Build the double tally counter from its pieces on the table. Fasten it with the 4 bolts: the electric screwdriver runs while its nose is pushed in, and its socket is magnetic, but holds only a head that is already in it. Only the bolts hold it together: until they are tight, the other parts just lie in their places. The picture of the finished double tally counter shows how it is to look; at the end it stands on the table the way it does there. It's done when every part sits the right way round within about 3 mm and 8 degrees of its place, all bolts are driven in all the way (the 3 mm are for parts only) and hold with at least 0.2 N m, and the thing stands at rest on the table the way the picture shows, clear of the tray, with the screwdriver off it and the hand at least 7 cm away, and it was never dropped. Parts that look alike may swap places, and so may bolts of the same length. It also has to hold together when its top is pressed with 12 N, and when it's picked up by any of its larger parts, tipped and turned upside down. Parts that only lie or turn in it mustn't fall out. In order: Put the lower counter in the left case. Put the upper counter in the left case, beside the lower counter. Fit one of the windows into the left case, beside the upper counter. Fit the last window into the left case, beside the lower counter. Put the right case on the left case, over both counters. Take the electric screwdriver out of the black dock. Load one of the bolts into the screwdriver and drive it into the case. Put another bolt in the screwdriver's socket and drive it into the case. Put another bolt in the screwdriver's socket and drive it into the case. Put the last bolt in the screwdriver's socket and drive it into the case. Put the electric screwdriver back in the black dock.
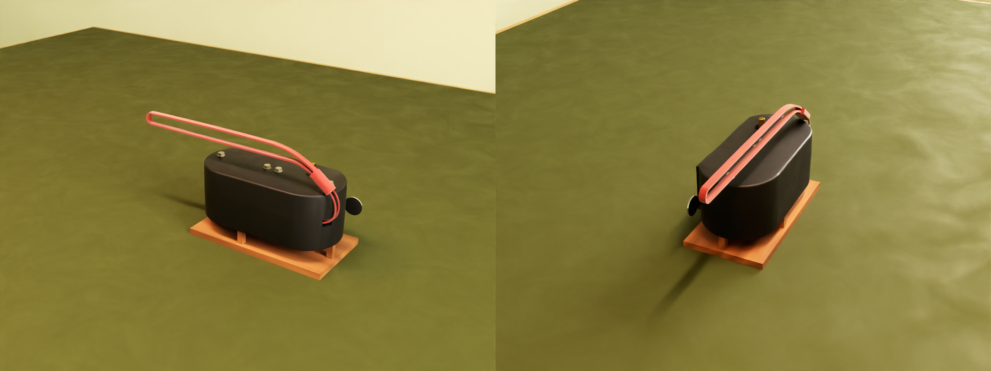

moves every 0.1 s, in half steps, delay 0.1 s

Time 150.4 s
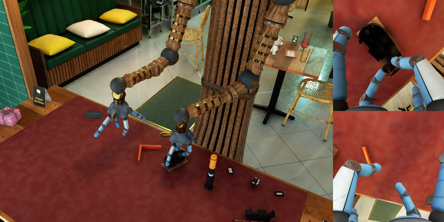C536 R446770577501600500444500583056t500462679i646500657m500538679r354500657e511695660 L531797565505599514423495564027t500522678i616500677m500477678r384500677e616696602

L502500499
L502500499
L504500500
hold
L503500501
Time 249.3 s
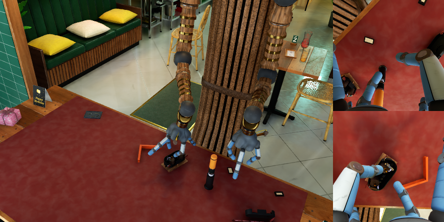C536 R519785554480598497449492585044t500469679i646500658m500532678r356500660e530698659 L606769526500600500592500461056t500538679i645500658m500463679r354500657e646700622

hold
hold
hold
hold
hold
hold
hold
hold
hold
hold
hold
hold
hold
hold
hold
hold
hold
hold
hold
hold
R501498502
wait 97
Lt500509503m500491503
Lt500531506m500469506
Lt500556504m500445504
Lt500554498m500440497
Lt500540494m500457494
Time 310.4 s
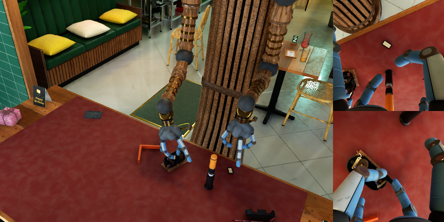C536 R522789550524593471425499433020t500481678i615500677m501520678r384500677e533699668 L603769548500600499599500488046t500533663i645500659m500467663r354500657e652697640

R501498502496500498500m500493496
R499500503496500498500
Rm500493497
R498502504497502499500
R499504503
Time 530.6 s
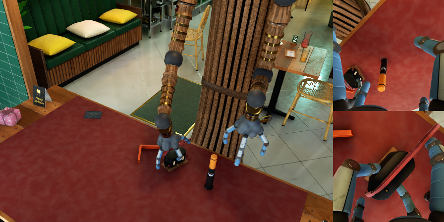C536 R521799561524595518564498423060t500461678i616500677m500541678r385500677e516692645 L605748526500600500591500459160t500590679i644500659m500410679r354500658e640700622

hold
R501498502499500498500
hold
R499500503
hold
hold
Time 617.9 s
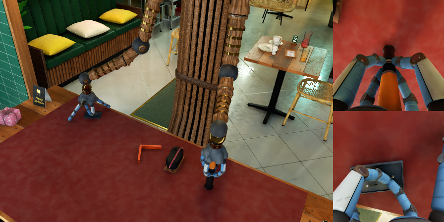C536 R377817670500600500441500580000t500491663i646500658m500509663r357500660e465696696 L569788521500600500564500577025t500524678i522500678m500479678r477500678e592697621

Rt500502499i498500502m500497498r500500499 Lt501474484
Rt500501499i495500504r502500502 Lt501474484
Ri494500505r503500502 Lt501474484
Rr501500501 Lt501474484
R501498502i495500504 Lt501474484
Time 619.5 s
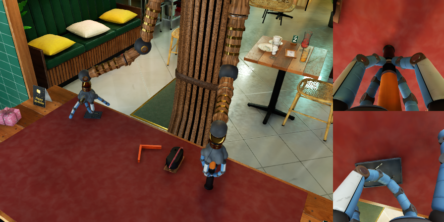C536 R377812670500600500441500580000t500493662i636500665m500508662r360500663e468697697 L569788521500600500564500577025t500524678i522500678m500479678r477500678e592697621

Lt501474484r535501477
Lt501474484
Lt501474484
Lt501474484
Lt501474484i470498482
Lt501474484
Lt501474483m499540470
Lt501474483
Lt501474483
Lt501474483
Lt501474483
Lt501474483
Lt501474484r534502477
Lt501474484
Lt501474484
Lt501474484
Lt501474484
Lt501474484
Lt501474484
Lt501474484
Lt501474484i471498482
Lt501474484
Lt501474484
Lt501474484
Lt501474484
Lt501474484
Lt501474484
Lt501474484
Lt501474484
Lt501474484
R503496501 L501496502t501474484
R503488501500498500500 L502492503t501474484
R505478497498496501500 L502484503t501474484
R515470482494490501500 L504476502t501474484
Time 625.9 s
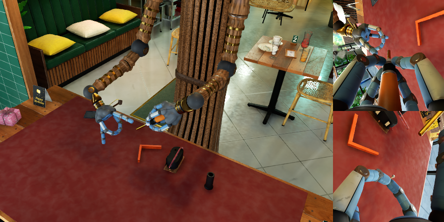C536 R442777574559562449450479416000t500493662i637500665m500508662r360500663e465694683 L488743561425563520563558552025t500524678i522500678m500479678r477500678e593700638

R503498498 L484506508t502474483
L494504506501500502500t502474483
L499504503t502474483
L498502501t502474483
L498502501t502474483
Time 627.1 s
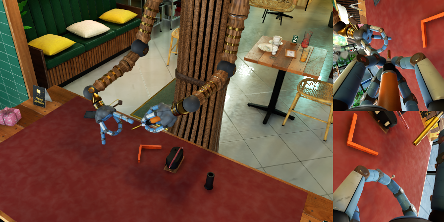C536 R442777573559562449450479416000t500493662i637500665m500508662r360500663e465694682 L484745562424561521562559552025t500524678i522500678m500479678r477500678e592699637

Lt502474483
Lt502474483
Lt502474483
Lt502474483
Lt502474483
Lt502474483
Lt502474483
Lt502474483
Lt502474483
Lt502474483
Lt502474483
Lt502474483
Lt502474483
Lt502474483
Lt502474483
Lt502474483
Lt502474483
Lt502474483
Lt502474483
Lt502474483
Lt502474483
Lt502474483
Lt502474483
Lt502474483
Lt502474483
Lt502474483
Lt502474483r534501478
Lt502474483
Lt502474483
Lt502474483m499541468
Lt502474483
Lt502474483
Lt502474483
Lt502474483
L497500502t502474483
L488504503497502499500t502474483
L473514505t502474483
L461522505t502474483
L454526509t502474483
L454526513t502474483
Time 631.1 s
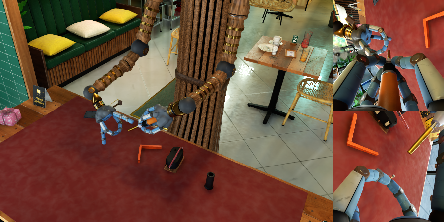C536 R442777573559562449450479416000t500493662i637500665m500508662r360500663e465694682 L478749563424561522562559551025t500524678i522500678m500479678r477500678e590699634

L465520512t502474483
L474512511t502474483
L484506508t502474483
L489502504t502473483
L494500501t502473483
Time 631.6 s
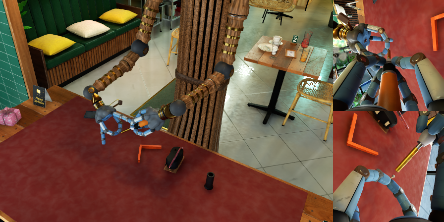C536 R442777573559562449450479416000t500493662i637500665m500508662r360500663e465694682 L468755565424562522562559551025t500524678i522500678m500479678r477500678e588699631

L497498502t502474483
L499496503t502474483
Lt502474483
R501496502 L502496503t502473483
Lt502473483
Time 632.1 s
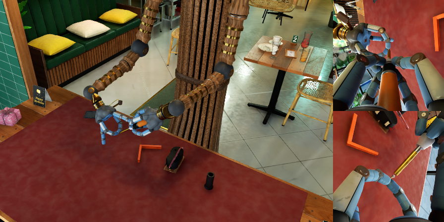C536 R442777573559562449450479416000t500493662i637500665m500508662r360500663e465694682 L467755566424562521562559551025t500524678i522500678m500479678r477500678e587699630

L504498502500502500500t502473483
Lt502474483
Lt502474483
R503500501 Lt502473483
Lt502473483
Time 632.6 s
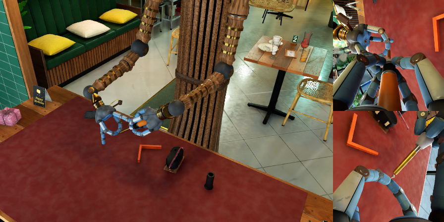C536 R442776573559562449450479416000t500493662i637500665m500508662r360500663e465694682 L467755566424561522563559551025t500524678i522500678m500479678r477500678e587698630

R504496502 Lt502473483
Lt502473483
Lt502473483
Lt502473483
Lt502473483
Lt502473483
Lt502473483
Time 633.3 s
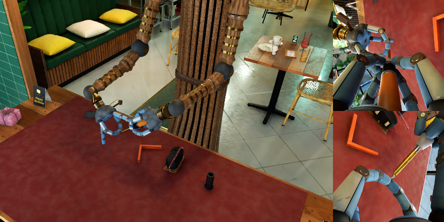C536 R442776573559562449450479416000t500493662i637500665m500508662r360500663e465694682 L467755566424561522563559551025t500524678i522500678m500479678r477500678e587698630

Lt502473483
Lt502473483r533501478
Lt502473483
Lt502473483
Lt502473483
Lt502473483
Lt502473483
Lt502473483
Lt502473483
Lt502473483
Lt502473483
Lt502473483
Lt502473483
Lt502473483
Lt502473483
Lt502473483
Lt502473483
R504498502 Lt502473483
R505498504 Lt502473483
R504496502 Lt502473483
Lt502473483
R504498500 Lt502473483
Lt502473483
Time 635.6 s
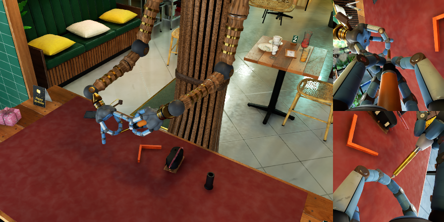C536 R442776573559562449450479416000t500493662i637500665m500508662r360500663e465694683 L467755566424561522563559551025t500524678i522500678m500479678r477500678e587698630

R505498501 Lt502473483
Lt502473483
Lt502473482
R503496501 Lt502473482
Lt502473482
R504498500m501499500 Lt502473483
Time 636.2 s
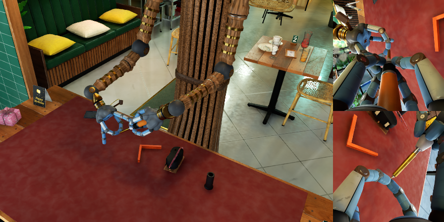C536 R443776573559562449450479416000t500493662i637500665m500508662r360500663e466694683 L467755566424561522563559551025t500524678i522500678m500479678r477500678e587698630

R504500500 Lt502473483
Lt502473483
R501498502 Lt502473482
Lt502473482
Rm500499499 Lt502473483i472498484
R503496501 Lt502473483
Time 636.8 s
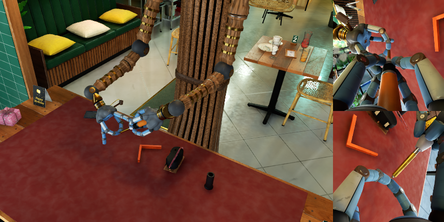C536 R443776573559562449450479416000t500493662i637500665m500508663r360500663e466694683 L467755566424562522563559551025t500524677i522500678m500479678r477500678e587698630

Lt502473482
R504496502 Lt502473482
R504494502 Lt502473482
Lt502473482
Lt502473482
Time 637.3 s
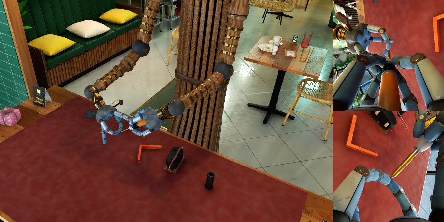C536 R443776573559562449450479416000t500493662i637500665m500508662r360500663e466695683 L467755566424561522563559551025t500524677i522500678m500479678r477500678e587698630

Lt502473482
Lt502473482
Lt502473482
Lt502473482
Lt502473482
Rm499499499 Lt502473482
Lt502473482
Lt502473482
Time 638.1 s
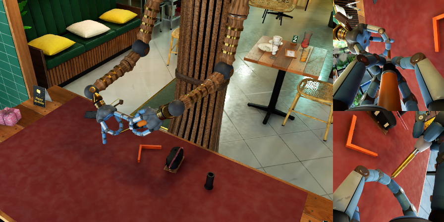C536 R443776573559562449450479416000t500493662i637500665m500508662r360500663e466695683 L467755566424561522563559551025t500524677i522500678m500479678r477500678e587698630

Lt502473482m499541467
Lt502473482
Lt502473482
Lt502473482
Lt502473482
Lt502473482
Lt502473482
Rm501499499 Lt502473482
Lt502473482
Rm501499500 Lt502473482
Rm500499500 Lt502473482
Lt502473482
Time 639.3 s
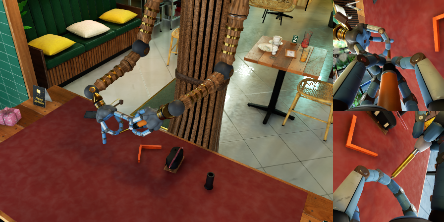C536 R443776573559562449450479416000t500493662i637500665m500508662r360500663e466695683 L467755566424561522563559551025t500524677i522500678m500479678r477500678e587698630

Lt502473482
Lt502473482
Lt502473482
Lt502473482
Lt502473482
Lt502473482
Lt502473482
Lt502473482
Lt502473482
Lt502473482
Lt502473482
Lt502473482
Lt502473482
Lt502473482
Lt502473482
Lt502473482
R501498502 Lt502473482i472498483
R498500501 Lt502473482
R497500502 Lt502473482
Lt502473482
R501498502 Lt502473482
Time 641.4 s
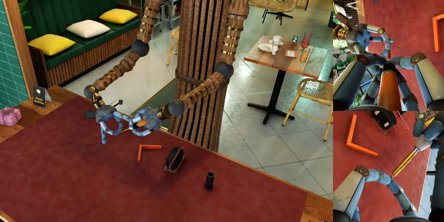C536 R443776573559562449450479416000t500493662i637500665m500508663r360500663e465694683 L467755566424561522563559551025t500524677i522500678m500479678r477500678e587698630

R501498502m499499499 Lt502473482
Lt502473482
R503500501 Lt502473482
Lt502473482
R501496502 Lt502473482
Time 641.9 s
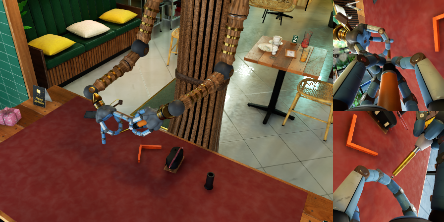C536 R443776573559562449450479416000t500493662i637500665m499508662r360500663e465694683 L467755566424561522563559551025t500524677i522500678m500479678r477500678e587698630

R501496502 Lt502473482
Rm500499499 Lt502473482
R503500501 Lt502473482
Lt502473482
Lt502473482
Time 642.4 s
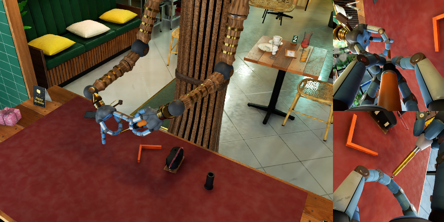C536 R442776573559562449450479416000t500493662i637500665m499508662r360500663e465694683 L467755566424561522563559551025t500524677i522500678m500479678r477500678e587698630

R502496503 Lt502473482
Lt502473482
R503498501 Lt502473482
Lt502473482
Lt502473482
Lt502473482
Lt502473482
Lt502473482
Rm501499499 Lt502473482
Lt503473482
Lt503473482
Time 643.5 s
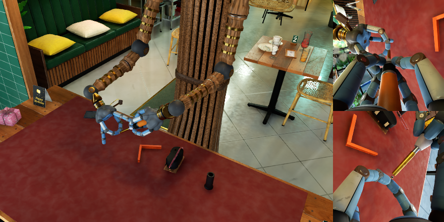C536 R442776573559562449450479416000t500493662i637500665m500508662r360500663e465694683 L467755566424561522563559551025t500524677i522500678m500479678r477500678e587698630

Lt503473482
Lt503473482
Lt503473482
Lt503473482r532501479
Lt503473482
Lt503473482
Rm500499500 Lt503473482
Lt503473482
Lt503473482
Lt503473482
Lt503473482
R504496502 Lt503473482
R505498501 Lt503473482
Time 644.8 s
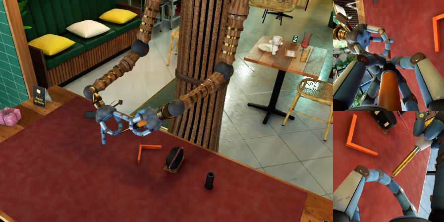C536 R442776573559562449450479416000t500493662i637500665m500508663r360500663e465694683 L467755566424561522563559551025t500524677i522500678m500479678r477500678e587698630

Lt503473482
R505498501 Lt503473482
R505496501 Lt503473482
Lt503473482
R503496501 Lt503473482
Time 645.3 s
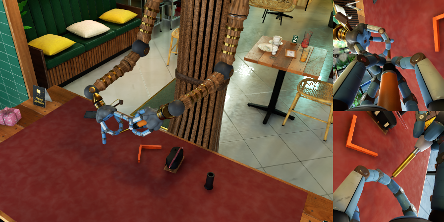C536 R443776573559562449450479416000t500493662i637500665m500508663r360500663e466694683 L467755566424561522563559551025t500524677i522500678m500479678r477500678e587698630

Rm499499499 Lt503473482
Lt503473482
Lt503473482
R504498502m500499499 Lt503473482
Lt503473482
R504498500 Lt503473482
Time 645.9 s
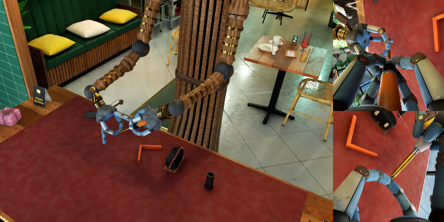C536 R444776573559562449450479416000t500493662i637500665m499508662r360500663e466695683 L467755566424561522563559551025t500524677i522500678m500479678r477500678e587698630

Lt503473482
R503500501 Lt503473482
Lt503473482
R503496501 Lt503473482
Lt503473482
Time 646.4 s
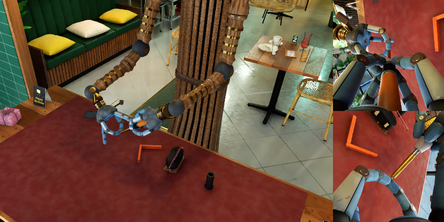C536 R444776573559562449450479416000t500493662i637500665m499508662r360500663e466695683 L467755566424561522563559551025t500524677i522500678m500479678r477500678e587698630

R504496502 Lt503473482
R504496502 Lt503473482
Lt503473482
R503496501 Lt503473482
R504496502 Lt503473482
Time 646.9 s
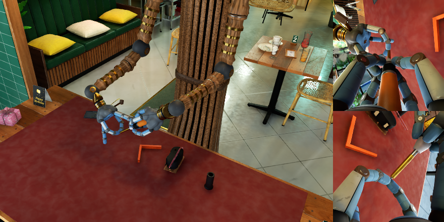C536 R444775573559562449450479416000t500493662i637500665m499508662r360500663e466695683 L467755566424561522563559551025t500524677i522500678m500479678r477500678e587698630

Lt503473482
Lt503473482
R501498502 Lt503473482
Lt503473482
Lt503473482
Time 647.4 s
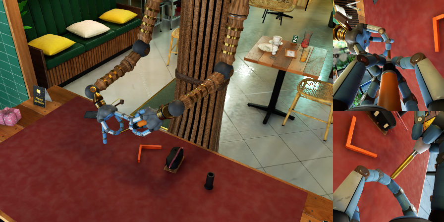C536 R444775573559562449450479416000t500493662i637500665m499508663r360500663e467695683 L467755566424561522563559551025t500524677i522500678m500479678r477500678e587698630

Lt503473482
Lt503473482
Lt503473482
Lt503473482
Lt503473482
Rm501498499 Lt503473482i472499483
Lt503473482
Lt503473482
Lt503473482
Lt503473482
Lt503473482i472498483
Lt503473482
Lt503473482
Lt503473482
Lt503473482
Lt503473482
Lt503473482
Lt503473482
Lt503473482
Lt503473482
Lt503473482
Lt503473482
Lt503473482
Lt503473482
Lt503473482
Lt503473482
R501498502 Lt503473482
R499500503 Lt503473482
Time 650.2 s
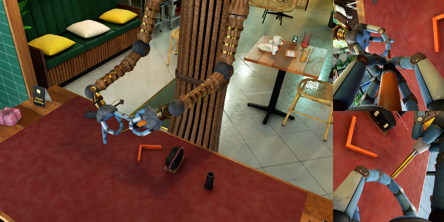C536 R444775573559562449450479416000t500493662i637500665m500508663r360500663e467695683 L467755566424561522563559551025t500524677i522500678m500479678r477500678e587698630

Lt503473482
R498500501 Lt503473482
R498500501 Lt503473482
R499500503 Lt503473482
R502500503 Lt503473482
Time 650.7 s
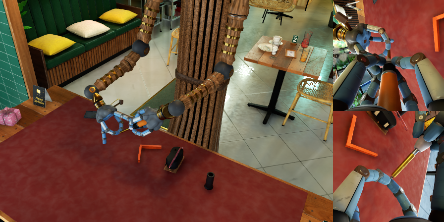C536 R443776573559562449450479416000t500493662i637500665m500508663r360500663e466694683 L467755566424561522563559551025t500524677i522500678m500479678r477500678e587698630

Lt503473482
Lt503473482
Lt503473482
Lt503473482
Lt503473482
Rm500498499 Lt503473482
Lt503473482
Lt503473482
Rt500501500 Lt503473482
Lt503473482
Lt503473482
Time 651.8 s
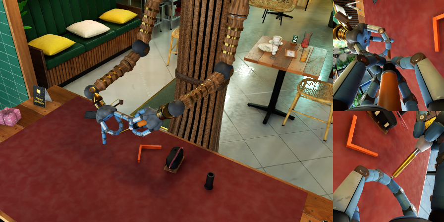C536 R443776573559562449450479416000t500492663i637500665m500507663r360500663e466695683 L467755566424561522563559551025t500524677i522500678m500479678r477500678e587698630

Lt503473482
Lt503473482
Rm499498498 Lt503473482
Lt503473482
Lt503473482
Lt503473482
Lt503473482
Lt503473482
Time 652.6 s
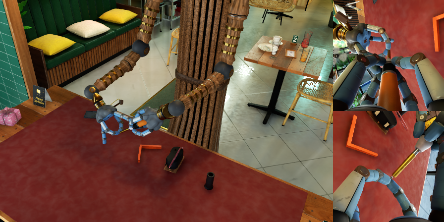C536 R443776573559562449450479416000t500493663i637500665m499508663r360500663e466695683 L467755566424561522563559551025t500524677i522500678m500479678r477500678e587698630

Lt503473482
Lt503473482
Rm500498498 Lt503473482
Lt503473482
Lt503473482
Lt503473482
Lt503473482
Lt503473482
Lt503473482
Lt503473482
Lt503473482
Lt503473482
Lt503473482
Lt503473482
Lt503473482
Lt503473482
Lt503473482
Rm501498498 Lt503473482
Lt503473482
Lt503473482
Lt503473482
Lt503473482
Lt503473482
Lt503473482
R503496501m500498499 Lt503473482
R503494501 Lt503473482
R503494501 Lt503473482
Lt503473482
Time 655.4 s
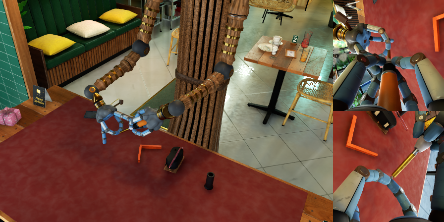C536 R443776573559562449450479416000t500493663i637500665m500508663r360500663e466695683 L467755566424561522563559551025t500524677i522500678m500479678r477500678e587698630

R503496501 Lt503473482
R504496500 Lt503473482
Lt503473482
R505498501 Lt503473482
Lt503473482
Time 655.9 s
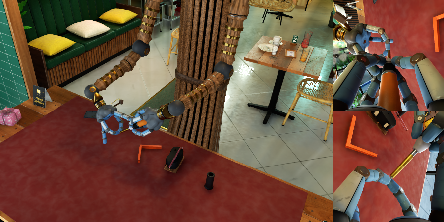C536 R444775573559562449450479416000t500493663i637500665m500508663r360500663e466695683 L467755566424561522563559551025t500524677i522500678m500479678r477500678e587698630

R504500500 Lt503473482
Lt503473482
R502498499 Lt503473482
R503498501 L501496502t503473482
Lt503473482
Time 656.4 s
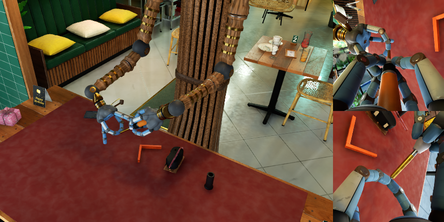C536 R444775572559562449450479416000t500493663i637500665m500508663r360500663e466695683 L467755566424562522563559551025t500524677i522500678m500479678r477500678e587698630

Lt503473482
Lt503473482
Lt503473482
R504496502 Lt503473482r532502480
R502496503 Lt503473482
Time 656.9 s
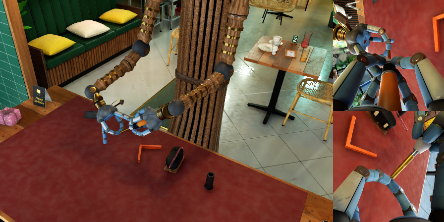C536 R444775572559562449450479416000t500493663i637500665m500508663r360500663e466695683 L467755566424562522563559551025t500524677i522500678m500479678r477500678e587698630

Rt500501499 Lt503473482
R501496502 Lt503473482
Rm499499499 Lt503473482
Lt503473482
Lt503473482
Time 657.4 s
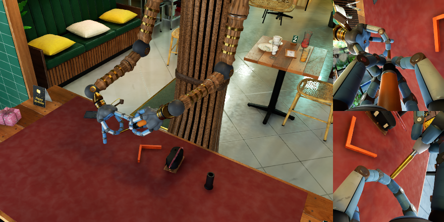C536 R444775573559562449450479416000t500493663i637500665m500508663r360500663e467695683 L467755566424562522563559551025t500524678i522500678m500479678r477500678e587698630

Lt503473482
Rm500498498 Lt503473482
Lt503473482
Lt503473482
Lt503473482
